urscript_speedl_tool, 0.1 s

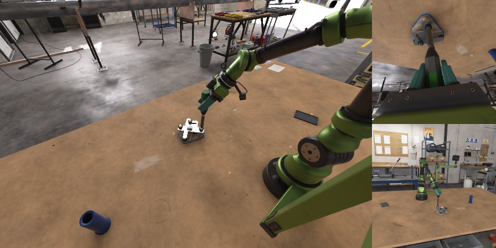R 67 351 471, -56 83 6, -10 0 -99, 38. Camera 550, 0 70 71, 100 0 0

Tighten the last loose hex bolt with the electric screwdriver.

speedl(in_tool([0.000, 0.000, 0.000, 0.00, 0.00, 0.00]), a=5)
rq_move(169)
